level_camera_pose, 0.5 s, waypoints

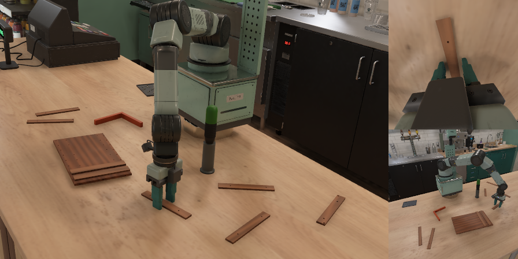R -44 723 1104, 0 100 0, -64 0 -76, 42. Camera 736, 2 41 91, 100 -6 0
R489681526500600500436500424042

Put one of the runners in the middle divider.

R489680526500600500436500424010
